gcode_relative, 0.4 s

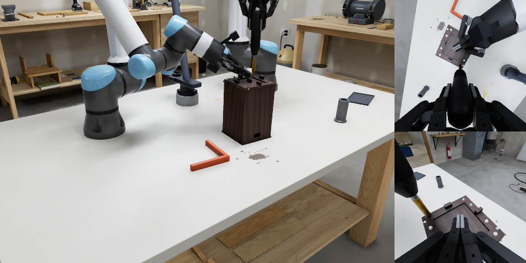R 390 -40 229, 57 63 -53, 74 -67 0, 0. L 360 31 382, 0 0 -100, -94 -34 0, 33. Camera 1212 -871 544, -72 55 -42, 61 79 0

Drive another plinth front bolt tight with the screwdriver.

T2 G91 G1 X0.0 Y0.0 Z0.0 A0.0 B0.0 C0.0 S22.9
